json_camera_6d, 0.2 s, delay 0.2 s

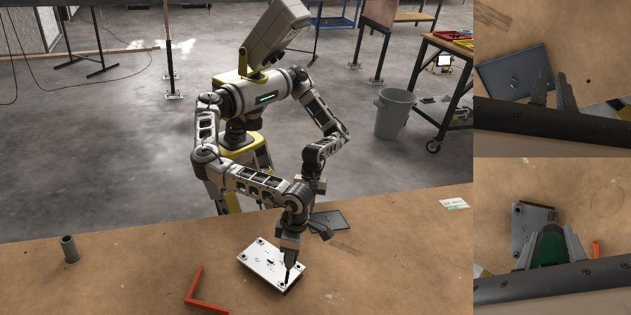R 146 270 952, 1 83 56, -30 54 -79, 35. L 256 187 1259, -1 95 32, -95 -11 31, 14. Base. Camera 925, 2 -82 -57
{"right": {"position": [0.146, 0.270, 0.952], "rotation": [0.954, 0.161, -0.252, -0.299, 0.536, -0.790], "gripper": 0.035}, "left": {"position": [0.256, 0.187, 1.259], "rotation": [-0.326, 0.298, -0.897, -0.945, -0.114, 0.306], "gripper": 0.014}, "base": [0.000, 0.000, 0.000]}

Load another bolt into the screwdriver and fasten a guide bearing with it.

{"right": {"position": [0.146, 0.269, 0.951], "rotation": [0.954, 0.161, -0.252, -0.299, 0.536, -0.790], "gripper": 0.025}, "left": {"position": [0.268, 0.185, 1.267], "rotation": [0.098, 0.479, -0.873, -0.995, 0.039, -0.090], "gripper": 0.014}, "base": [0.000, 0.000, 0.000]}
